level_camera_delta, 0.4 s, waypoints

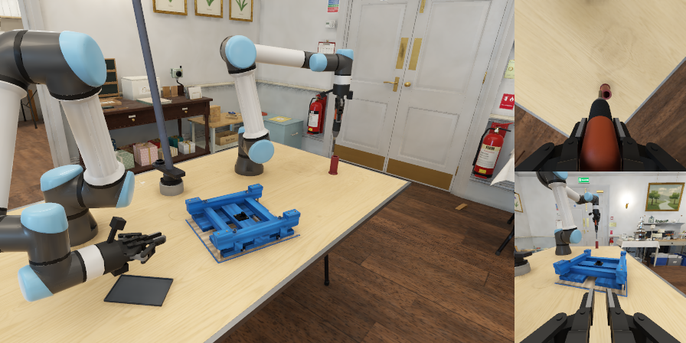R -257 509 726, 67 10 73, 74 0 -68, 16. L 398 321 1508, 2 100 -1, 9 1 100, 36. Camera 624, 1 38 92, 100 -4 0

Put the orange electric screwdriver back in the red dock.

R500500500500500500500 L519569517501495499465
